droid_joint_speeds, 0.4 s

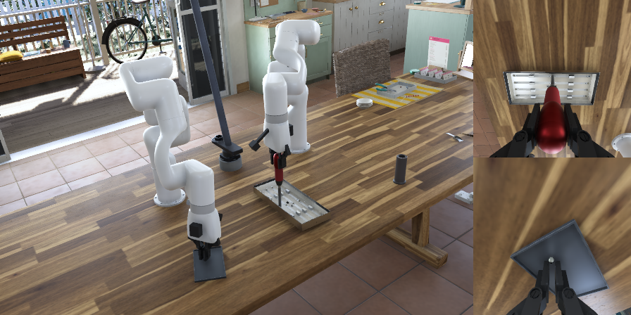R joints -10 10 1 145 -21 20 -111, 469 -402 30, 8 -14 -99, 86 52 0, 8. L joints 37 9 11 109 -2 62 -45, 408 -46 210, 0 -1 -100, -100 6 0, 35. Camera 1476 -857 920, -76 46 -46, 55 83 -8

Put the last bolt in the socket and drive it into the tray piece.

[0.01, -0.01, 0.00, 0.01, 0.00, 0.00, 0.01, 1.00, 0.00, 0.01, 0.00, 0.00, 0.00, -0.01, 0.00, 1.00]
